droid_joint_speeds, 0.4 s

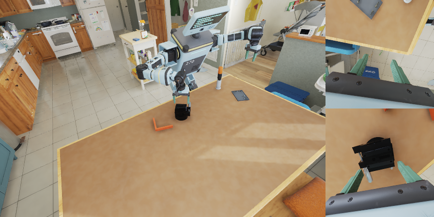R joints 115 72 -86 110 89 -91 79, 462 -391 886, 0 1 -100, -66 -75 0, 93. L joints 126 67 -77 114 100 -106 138, 443 343 1007, 0 0 -100, -100 1 0, 60. Torso joints 371. Base. Camera 1273 -916 1617, -71 32 -63, 48 87 -11

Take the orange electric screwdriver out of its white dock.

[0.25, -0.30, -0.10, 0.32, 0.15, -0.09, 0.77, 0.16, -0.04, 0.00, 0.00, 0.00, -0.02, 0.02, 0.00, 0.45, 0.009, 0.000, 0.000, 0.000]
